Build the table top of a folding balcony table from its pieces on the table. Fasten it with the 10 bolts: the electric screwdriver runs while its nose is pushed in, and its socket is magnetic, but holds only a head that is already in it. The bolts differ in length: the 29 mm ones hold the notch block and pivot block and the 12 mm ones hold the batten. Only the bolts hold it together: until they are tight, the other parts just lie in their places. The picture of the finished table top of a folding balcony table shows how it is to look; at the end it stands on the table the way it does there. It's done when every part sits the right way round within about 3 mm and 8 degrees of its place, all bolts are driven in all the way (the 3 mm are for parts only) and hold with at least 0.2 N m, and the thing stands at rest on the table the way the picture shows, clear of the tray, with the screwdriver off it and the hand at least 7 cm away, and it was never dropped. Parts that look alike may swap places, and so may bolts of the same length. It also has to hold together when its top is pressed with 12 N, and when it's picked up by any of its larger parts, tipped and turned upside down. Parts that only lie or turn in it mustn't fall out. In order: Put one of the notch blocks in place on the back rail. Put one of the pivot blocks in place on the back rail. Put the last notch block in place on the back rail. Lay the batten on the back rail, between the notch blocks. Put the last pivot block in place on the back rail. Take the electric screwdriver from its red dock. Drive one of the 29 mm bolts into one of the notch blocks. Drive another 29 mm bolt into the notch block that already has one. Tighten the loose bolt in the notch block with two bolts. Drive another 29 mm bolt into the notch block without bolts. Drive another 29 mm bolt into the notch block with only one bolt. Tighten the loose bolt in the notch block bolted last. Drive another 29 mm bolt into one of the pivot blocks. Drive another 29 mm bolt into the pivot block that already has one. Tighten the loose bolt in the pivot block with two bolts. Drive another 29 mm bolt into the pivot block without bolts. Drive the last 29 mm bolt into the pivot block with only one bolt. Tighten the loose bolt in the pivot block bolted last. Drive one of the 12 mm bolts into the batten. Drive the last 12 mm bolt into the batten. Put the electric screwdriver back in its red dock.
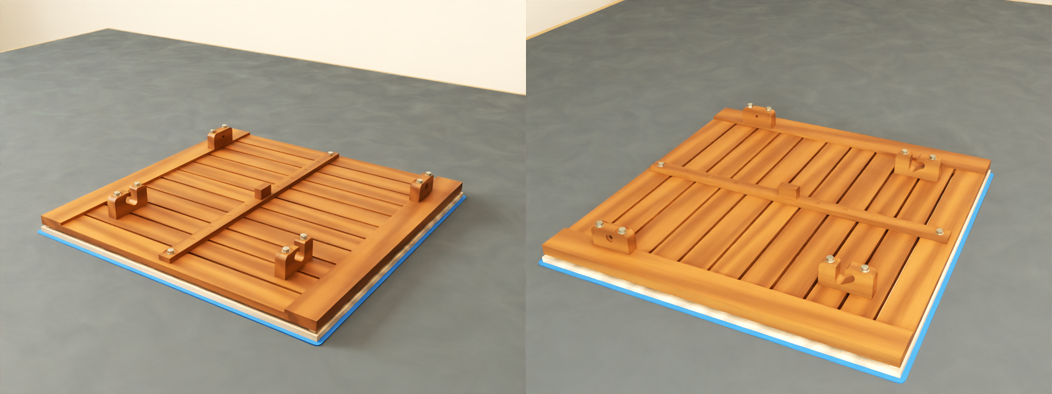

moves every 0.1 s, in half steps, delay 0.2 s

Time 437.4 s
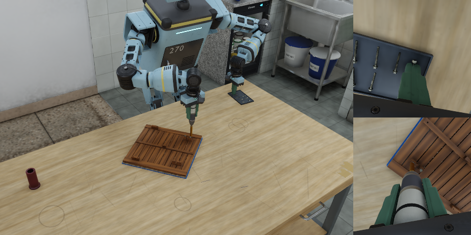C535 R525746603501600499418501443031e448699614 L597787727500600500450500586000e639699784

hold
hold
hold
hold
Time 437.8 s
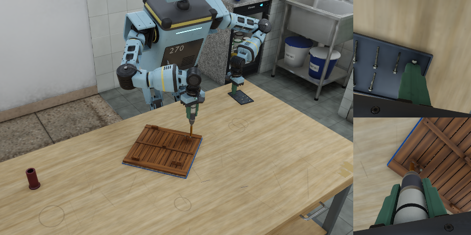C535 R525746603501600499418500443031e448699614 L597787727500600500450500586000e639699784

hold
hold
R497498500
R493498501
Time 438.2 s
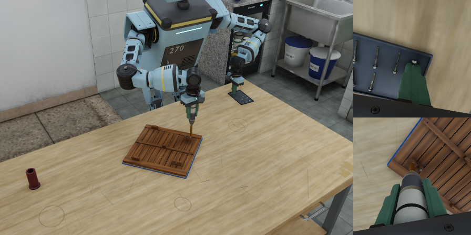C535 R525746603501600499418500443031e448699614 L597787727500600500450500586000e639699784

R491500502
R491500502
R491498502
R491498502
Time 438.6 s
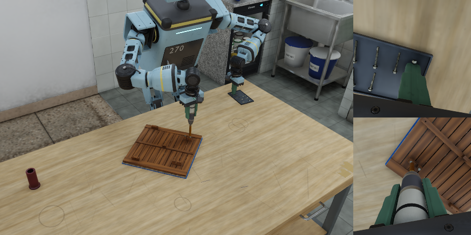C535 R524746603501600499418500443031e447699614 L597787727500600500450500586000e639699784

R491498502
R490500504
R489500502
R489500502
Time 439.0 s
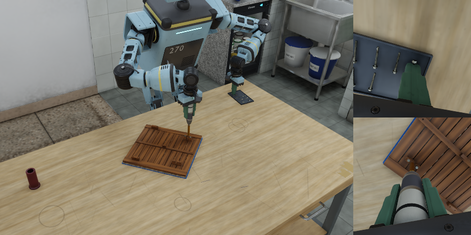C535 R522746604501600499418500443031e445699615 L597787727500600500450500586000e639699784

R491500502
R491500502
R491500502
R491502502
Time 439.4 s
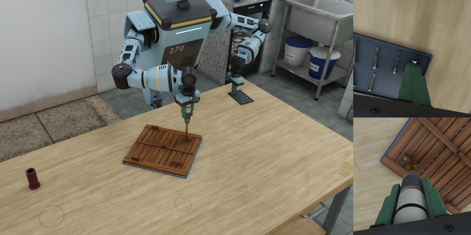C535 R519747604501600499418500443031e442699615 L597787727500600500450500586000e639699784

R494502503
R499500501
R501500501
R500500503
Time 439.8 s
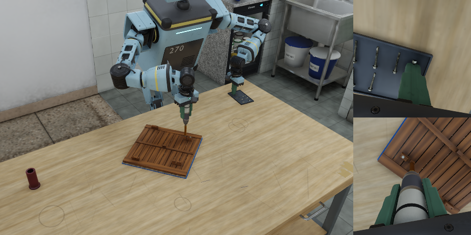C535 R518747605501600499418500443031e441699615 L597787727500600500450500586000e639699784

hold
R497498500
R496500498
R497500497
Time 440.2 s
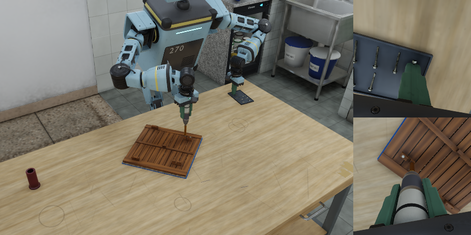C535 R518747605501600499418500443031e441699615 L597787727500600500450500586000e639699784

R500500497
hold
R503500500
R504502502
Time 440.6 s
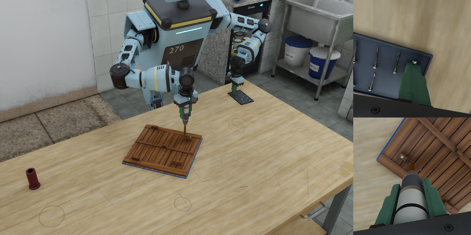C535 R518748605501600499418500443031e440699615 L597787727500600500450500586000e639699784

hold
R500504503
R499506501
R499508501
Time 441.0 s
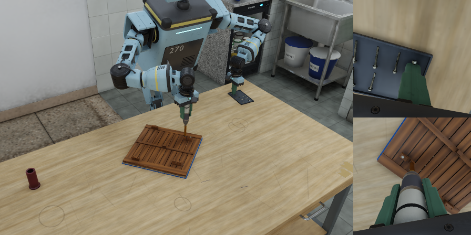C535 R518748605501600499418500443031e441699615 L597787727500600500450500586000e639699784

hold
R500508500
R500510500
R500512500
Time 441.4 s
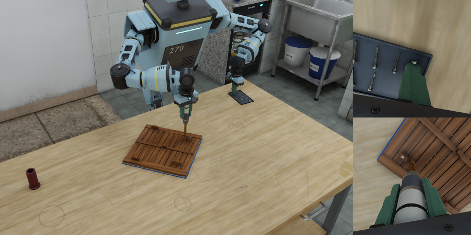C535 R518748605501600499418500443031e441699615 L597787727500600500450500586000e639699784

hold
R500512500
hold
R497512500
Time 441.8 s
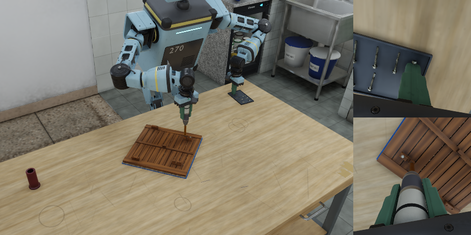C535 R518749605501600499418501443031e441699616 L597787728500600500450500586000e639699784

hold
hold
hold
R497508500
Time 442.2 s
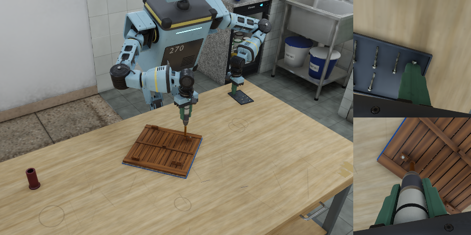C535 R518749605502600499418501443031e440700616 L597787728500600500450500586000e639699784

hold
hold
R499510501
hold
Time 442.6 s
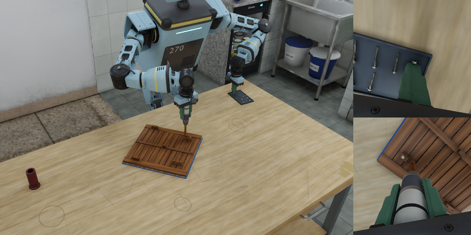C535 R518749605502600499418501443031e440700616 L597787728500600500450500586000e639699784

R497510500
hold
R497510497
hold
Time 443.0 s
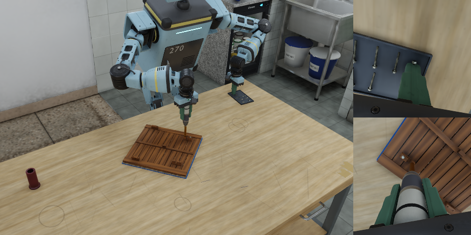C535 R518749605502600499418501443031e440700616 L597787728500600500450500586000e639699784

R497510500
hold
hold
R497510500
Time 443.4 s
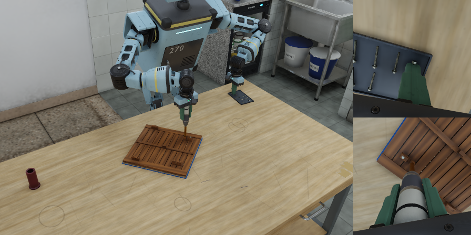C535 R518750605502600499418501443031e440700616 L597787728500600500450500586000e639699784

hold
hold
hold
hold
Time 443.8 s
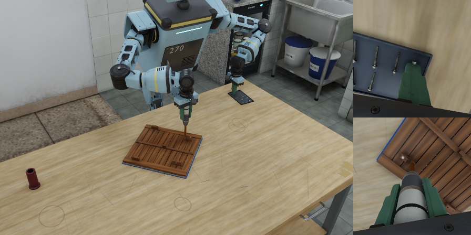C535 R518750605502600499418501443031e440700616 L597787728500600500450500586000e639699784

hold
hold
hold
hold
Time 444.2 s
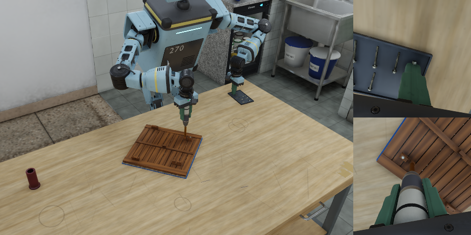C535 R518750605502600499418501443031e440700616 L597787728500600500450500586000e639699784

hold
hold
hold
hold
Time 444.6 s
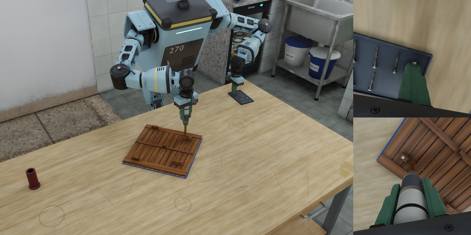C535 R518750605502600499418501443031e440700616 L597787728500600500450500586000e639699784

hold
hold
hold
hold
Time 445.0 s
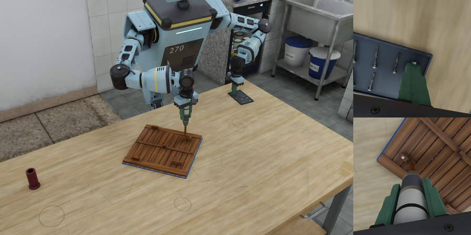C535 R518750605502600499418501443031e440700616 L597787728500600500450500586000e639699784

hold
hold
hold
hold
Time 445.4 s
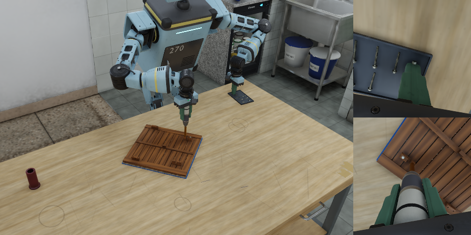C535 R518750605502600499418501443031e440700616 L597787728500600500450500586000e639699784

hold
hold
hold
hold
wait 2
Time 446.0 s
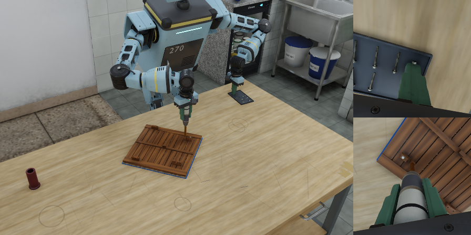C535 R518750605502600499418501443031e440700616 L597787728500600500450500586000e639699784

hold
hold
hold
hold
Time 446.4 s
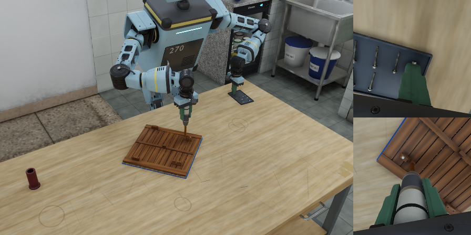C535 R518750605502600499418501443031e440700616 L597787728500600500450500586000e639699784

hold
hold
hold
hold
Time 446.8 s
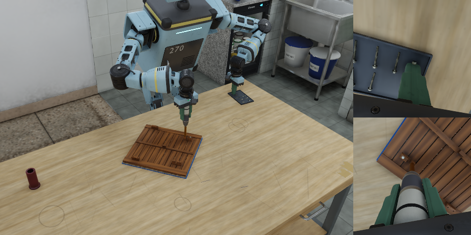C535 R518750605502600499418501443031e440700616 L597787728500600500450500586000e639699784

hold
hold
hold
hold
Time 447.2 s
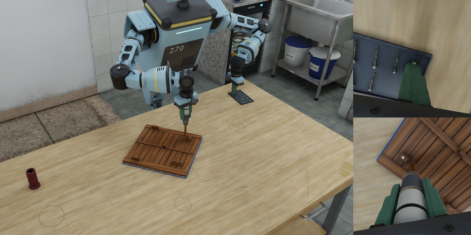C535 R518750605502600499418501443031e440700616 L597787728500600500450500586000e639699784

hold
hold
hold
hold
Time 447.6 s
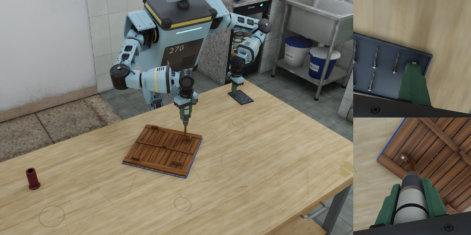C535 R518750605502600499418501443031e440700616 L597787728500600500450500586000e639699784

hold
hold
hold
hold
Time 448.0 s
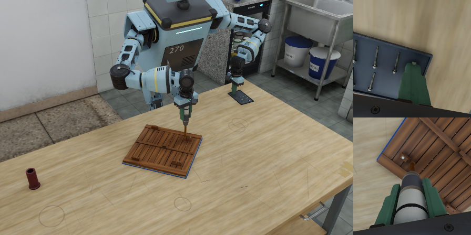C535 R518750605502600499418501443031e440700616 L597787728500600500450500586000e639699784

hold
hold
hold
hold
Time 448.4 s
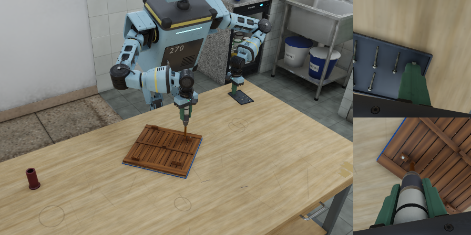C535 R518750605502600499418501443031e440700616 L597787728500600500450500586000e639699784

hold
hold
hold
hold
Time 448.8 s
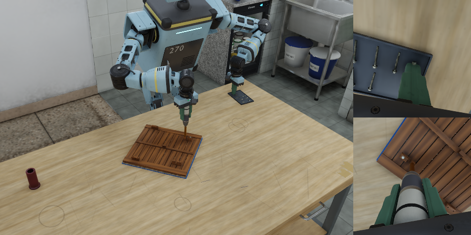C535 R518750605502600499418501443031e440700616 L597787728500600500450500586000e639699784

hold
hold
hold
hold
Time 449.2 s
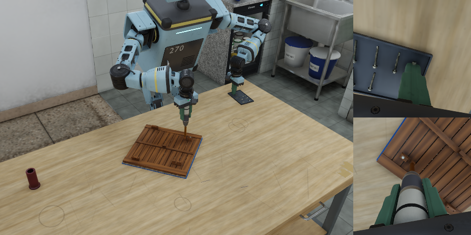C535 R518750605502600499418501443031e440700616 L597787728500600500450500586000e639699784

hold
hold
hold
hold
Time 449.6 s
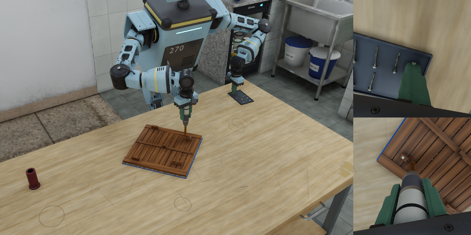C535 R518750605502600499418501443031e440700616 L597787728500600500450500586000e639699784

hold
hold
hold
hold
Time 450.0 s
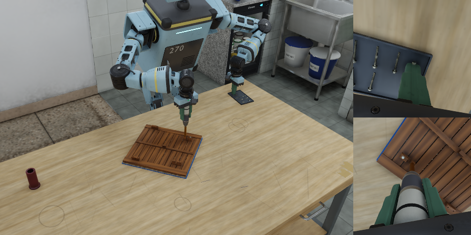C535 R518750605502600499418501443031e440700616 L597787728500600500450500586000e639699784

hold
hold
hold
hold
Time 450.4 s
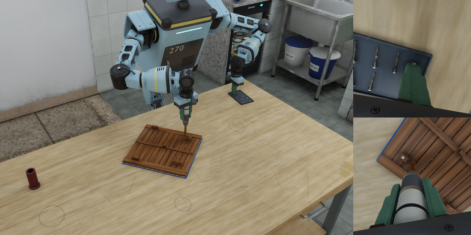C535 R518750605502600499418501443031e440700616 L597787728500600500450500586000e639699784

hold
hold
hold
hold
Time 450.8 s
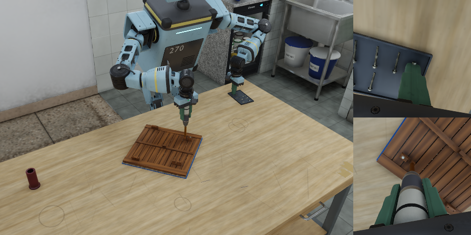C535 R518750605502600499418501443031e440700616 L597787728500600500450500586000e639699784

hold
hold
hold
hold
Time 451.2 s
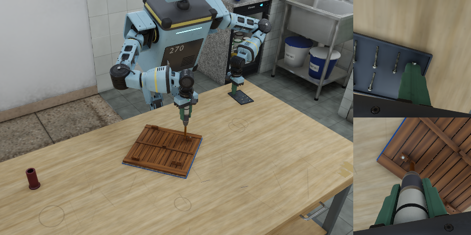C535 R518750605502600499418501443031e440700616 L597787728500600500450500586000e639699784

hold
hold
hold
hold
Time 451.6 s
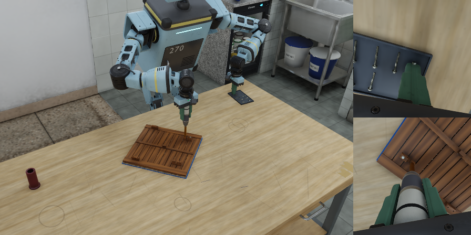C535 R518750605502600499418501443031e440700616 L597787728500600500450500586000e639699784

hold
hold
hold
hold
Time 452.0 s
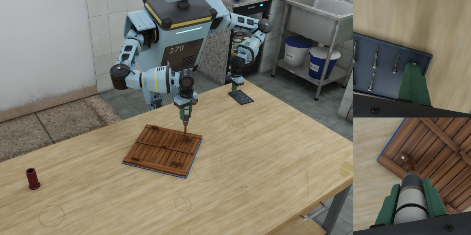C535 R518750605502600499418501443031e440700616 L597787728500600500450500586000e639699784

hold
hold
hold
hold
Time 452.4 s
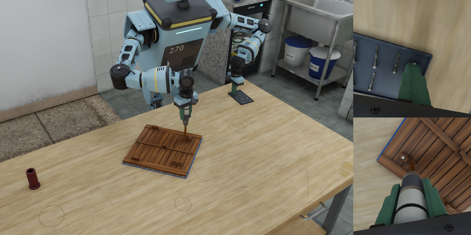C535 R518750605502600499418501443031e440700616 L597787728500600500450500586000e639699784

hold
hold
hold
hold
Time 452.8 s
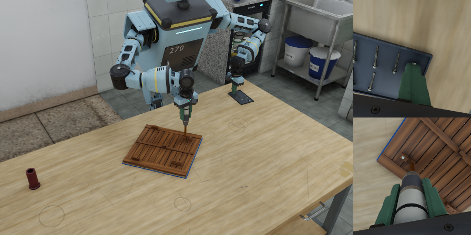C535 R518750605502600499418501443031e440700616 L597787728500600500450500586000e639699784

L501502499500500500514
L500502500500500500512
L500502500
hold
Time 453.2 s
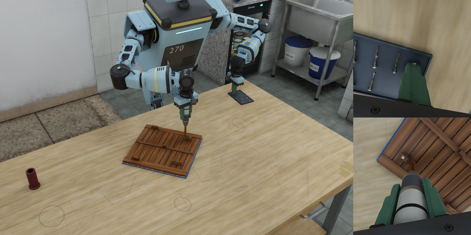C535 R518750605502600499418501443031e440700616 L597787727501600500450501586008e639699784

L499500501
L499494501
L500488500
L503484500
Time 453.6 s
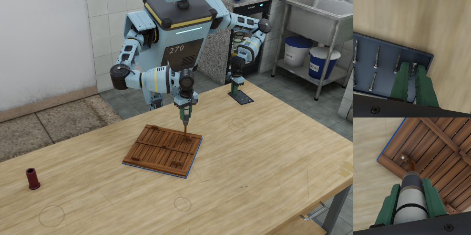C535 R518750605502600499418501443031e440700616 L597787728500600500450500586012e639699784

L504484502
L505490503
L504494504
hold
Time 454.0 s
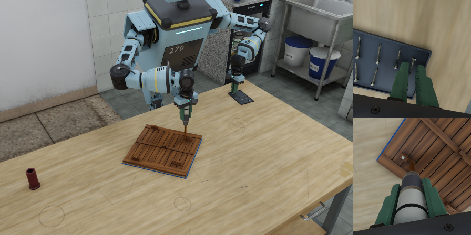C535 R518750605502600499418501443031e440700616 L598783728500600500450500586012e639697786

hold
hold
hold
hold
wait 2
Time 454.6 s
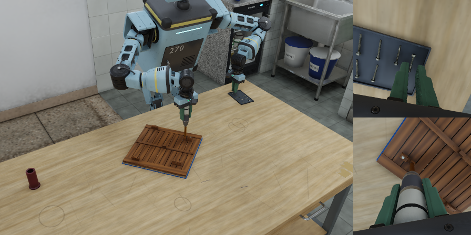C535 R518750605502600499418501443031e440700616 L598783728500600500450500586012e639697786

hold
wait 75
L500502497
L500504497
L497506497
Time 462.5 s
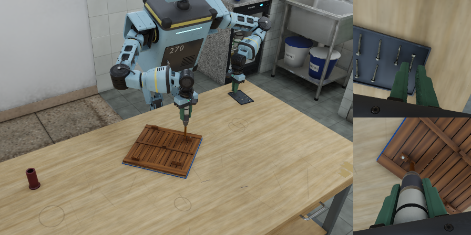C535 R518750605502600499418501443031e440700616 L598783728500600500450500586012e639697786

L497508497
L500508497
L500508497
L499506499
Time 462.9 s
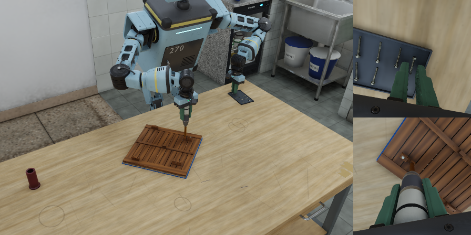C535 R518750605502600499418501443031e440700616 L598785728500600500450500586012e639698785

L500506500
L500506500
hold
L500504497
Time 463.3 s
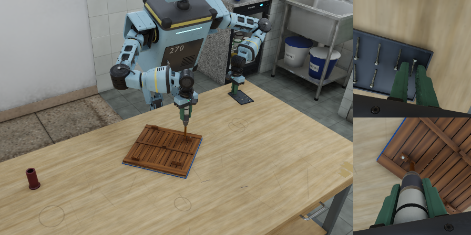C535 R518750605502600499418501443031e440700616 L598786728500600500450500586012e639699785

L500506497
L501506499
L500506500
R500500500500500500500 L500500500
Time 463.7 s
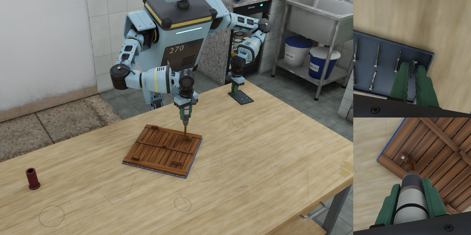C535 R518750605502600499418501443031e440700616 L598787728500600500450500586012e639699785

hold
hold
R500504500
hold
hold
